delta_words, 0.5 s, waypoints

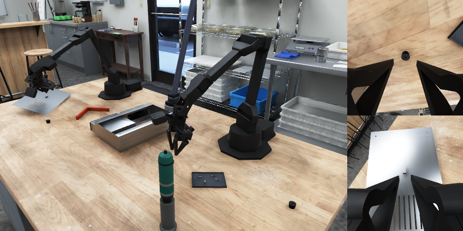R -750 499 1458, -20 77 60, 95 31 -8, 20. L -9 529 854, -25 96 -11, 35 -1 -94, 40. Camera 587, -1 41 91, 100 2 0

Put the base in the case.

R left 11 down 36 away 30 tipaway 0 L right 0
